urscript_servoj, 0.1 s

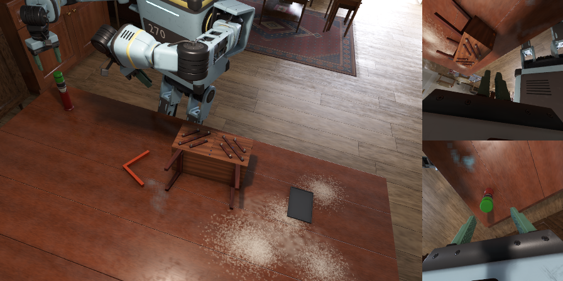R joints 77 62 -67 105 -99 96 -50, 435 -356 258, 0 -1 -100, 100 2 0, 76. L joints 107 20 -96 101 -61 115 43, 323 128 349, -41 43 -80, -67 -74 -5, 12. Torso joints 511. Base. Camera 943 813 1019, -59 -36 -73, -60 79 9
servoj([1.3505, 1.0793, -1.1670, 1.8347, -1.7292, 1.6768, -0.8794]) # right
rq_move(79) # right
servoj([1.8710, 0.3432, -1.6727, 1.7598, -1.0619, 2.0119, 0.7591]) # left
rq_move(227) # left
set_torso([0.511])
set_base([0.000, 0.000, 0.0000])

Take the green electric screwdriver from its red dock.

servoj([1.3046, 1.1065, -1.1692, 1.8878, -1.7375, 1.6452, -0.6972]) # right
servoj([1.8708, 0.3434, -1.6729, 1.7592, -1.0627, 2.0121, 0.7579]) # left
set_base([0.000, 0.000, 0.0001])
